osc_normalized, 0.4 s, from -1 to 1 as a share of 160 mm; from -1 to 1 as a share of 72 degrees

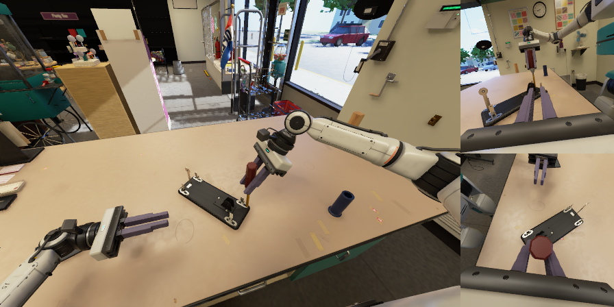R 461 -156 151, -1 50 -87, 100 2 1, 30. L 430 118 113, 2 -100 -5, -100 -2 0, 16. Base. Head -14 40. Camera 153 -21 570, 75 -19 -64, -25 -97 0

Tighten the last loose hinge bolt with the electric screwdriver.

[0.001, 0.002, 0.021, 0.004, 0.001, 0.023, 1.00, 0.000, 0.000, 0.000, 0.000, 0.000, 0.000, 0.75, 0.000, 0.000, 0.000, 0.000, 0.000]
